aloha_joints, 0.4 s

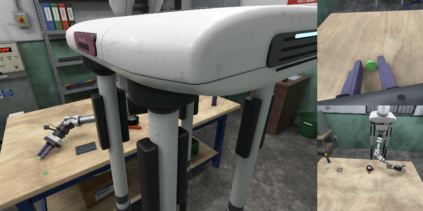R joints 19 58 -90 75 -63 55 -78, 674 402 22, -33 80 -50, 92 38 0, 27. Torso joints 674. Base. Camera -355 295 678, 76 -50 -42, -56 -83 -2
[0.326, 1.005, -1.573, 1.314, -1.099, 0.953, -1.358, 0.25, 0.674, 0.000, 0.000, 0.000]

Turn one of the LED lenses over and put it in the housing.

[0.324, 1.000, -1.574, 1.307, -1.099, 0.952, -1.364, 0.00, 0.674, 0.000, 0.000, 0.000]
